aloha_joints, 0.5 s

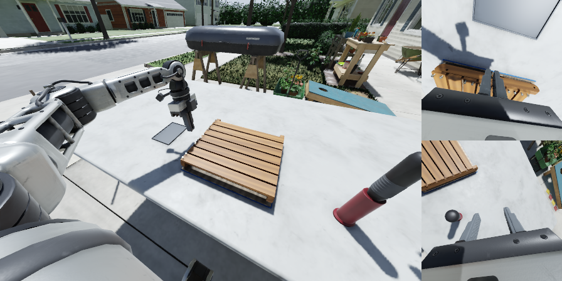R joints 97 61 -61 107 -90 87 -29, 490 -245 301, 56 26 -79, 82 -31 48, 52. L joints 81 58 -75 80 -85 91 115, 496 334 77, 0 -21 -98, 100 5 -1, 6. Torso joints 284. Base. Head 28 40. Camera 115 40 407, 68 36 -64, 47 -88 0
[1.406, 1.011, -1.316, 1.403, -1.481, 1.596, 2.006, 0.06, 1.687, 1.068, -1.059, 1.865, -1.576, 1.518, -0.514, 0.47, 0.284, 0.000, 0.000, 0.000, 0.489, 0.700]

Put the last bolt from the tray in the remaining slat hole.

[1.369, 0.985, -1.262, 1.246, -1.164, 1.511, 1.849, 0.00, 1.698, 1.061, -1.056, 1.855, -1.572, 1.529, -0.515, 0.47, 0.280, 0.000, 0.000, 0.000, 0.487, 0.700]
